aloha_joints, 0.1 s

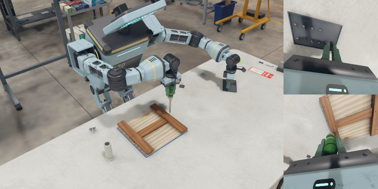R joints 118 2 -88 85 -88 92 -90, 460 67 211, 0 0 -100, -12 -99 0, 31. L joints 79 66 -62 65 79 -79 34, 497 590 33, 0 0 -100, 61 -79 0, 8. Torso joints 418. Base. Camera 1340 -779 1122, -65 47 -60, 61 79 -4
[1.380, 1.144, -1.078, 1.136, 1.384, -1.384, 0.597, 0.08, 2.061, 0.035, -1.539, 1.485, -1.528, 1.611, -1.568, 0.28, 0.418, 0.000, 0.000, 0.000]

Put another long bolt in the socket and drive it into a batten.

[1.379, 1.145, -1.077, 1.137, 1.385, -1.383, 0.598, 0.08, 2.058, 0.035, -1.541, 1.497, -1.531, 1.608, -1.557, 0.00, 0.418, 0.000, 0.000, 0.000]
